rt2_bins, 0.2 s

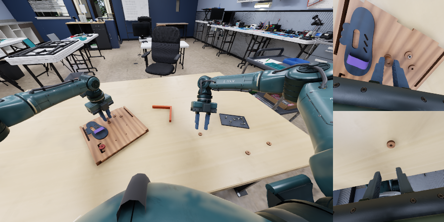R 417 -255 77, -57 20 -80, -23 -97 -8, 34. L 600 211 60, 1 0 -100, 71 -71 1, 19. Base. Head -12 42. Camera 111 -17 492, 73 -16 -67, -21 -98 0

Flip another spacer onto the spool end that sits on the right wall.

0 129 116 117 116 126 123 177 128 128 128 128 128 128 255 128 128 128 128 128
